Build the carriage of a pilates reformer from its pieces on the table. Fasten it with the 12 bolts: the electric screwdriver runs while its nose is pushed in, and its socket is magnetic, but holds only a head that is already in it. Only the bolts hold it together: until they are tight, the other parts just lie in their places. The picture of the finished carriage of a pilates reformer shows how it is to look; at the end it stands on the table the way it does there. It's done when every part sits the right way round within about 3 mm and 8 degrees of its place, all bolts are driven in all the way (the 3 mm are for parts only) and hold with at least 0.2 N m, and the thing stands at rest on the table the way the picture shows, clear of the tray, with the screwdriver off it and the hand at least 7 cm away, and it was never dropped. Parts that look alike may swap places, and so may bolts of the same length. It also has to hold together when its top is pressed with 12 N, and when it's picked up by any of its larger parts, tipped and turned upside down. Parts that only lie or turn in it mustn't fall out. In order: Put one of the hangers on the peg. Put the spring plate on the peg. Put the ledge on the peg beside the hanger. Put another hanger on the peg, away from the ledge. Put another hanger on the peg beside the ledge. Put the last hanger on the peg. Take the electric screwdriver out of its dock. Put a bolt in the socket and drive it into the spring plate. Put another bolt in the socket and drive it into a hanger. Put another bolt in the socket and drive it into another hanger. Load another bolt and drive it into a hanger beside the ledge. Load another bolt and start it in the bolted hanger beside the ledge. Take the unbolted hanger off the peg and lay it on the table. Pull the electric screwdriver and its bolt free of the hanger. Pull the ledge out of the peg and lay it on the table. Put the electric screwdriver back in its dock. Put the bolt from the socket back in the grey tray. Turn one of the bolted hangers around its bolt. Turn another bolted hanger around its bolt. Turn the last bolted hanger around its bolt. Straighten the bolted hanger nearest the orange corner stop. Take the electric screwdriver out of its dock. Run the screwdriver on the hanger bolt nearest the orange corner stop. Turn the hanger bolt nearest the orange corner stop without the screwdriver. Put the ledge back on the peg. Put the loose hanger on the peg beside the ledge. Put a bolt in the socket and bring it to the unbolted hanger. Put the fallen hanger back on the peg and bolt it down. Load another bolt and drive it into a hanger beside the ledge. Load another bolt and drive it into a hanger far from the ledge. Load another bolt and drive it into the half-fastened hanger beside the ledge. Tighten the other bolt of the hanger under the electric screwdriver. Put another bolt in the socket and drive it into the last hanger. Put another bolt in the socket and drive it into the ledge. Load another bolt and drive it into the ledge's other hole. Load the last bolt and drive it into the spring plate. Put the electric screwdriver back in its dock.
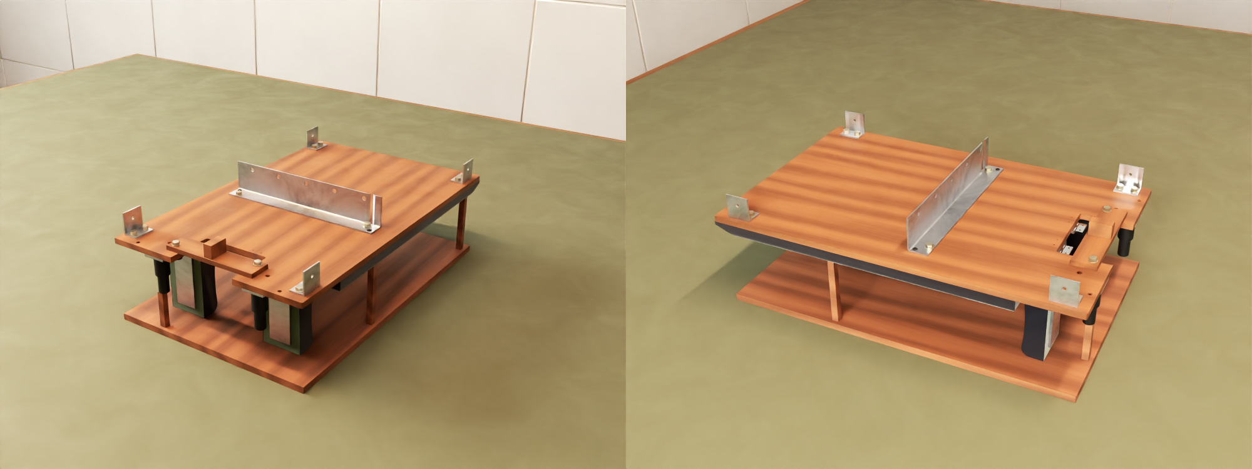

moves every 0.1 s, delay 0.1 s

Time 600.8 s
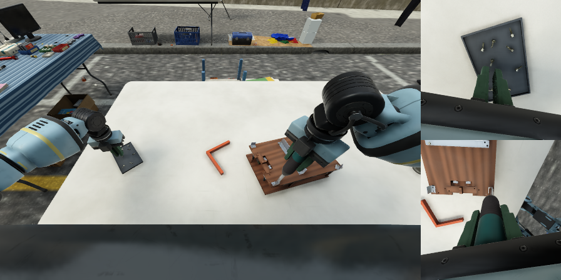C551 R561594308500600500550500413033e627563278 L399644349500600500598500518008e378573276

hold
hold
hold
hold
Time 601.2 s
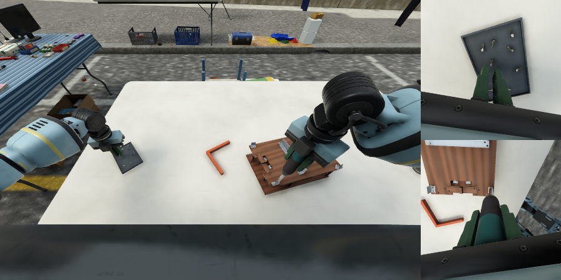C551 R561594308500600500550500413033e627563278 L399644349500600500598500518008e378573276

hold
hold
hold
hold
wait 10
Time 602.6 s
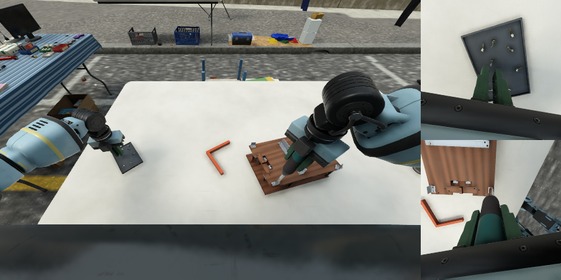C551 R561594308500600500550500413033e627563278 L399644349500600500598500518008e378573276

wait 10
L500501500
L500502500
L500503500500501500500
L500504500
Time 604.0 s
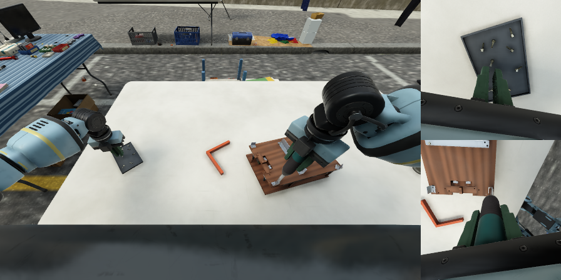C551 R561594308500600500550500413033e627563278 L399645349500600500599500517008e378574276

L500505499500501500500
L500506499500502500500
L500506500
L500506500
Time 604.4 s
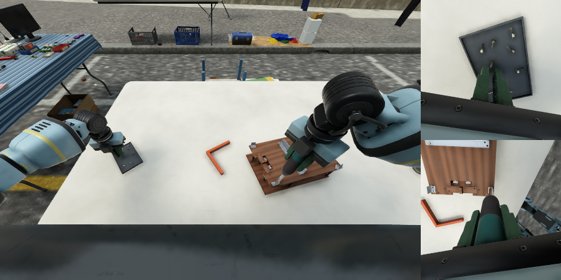C551 R561594308500600500550500413033e627563278 L399647349500600500599500515008e378575276

L500505500
L500505500
L500504500
hold
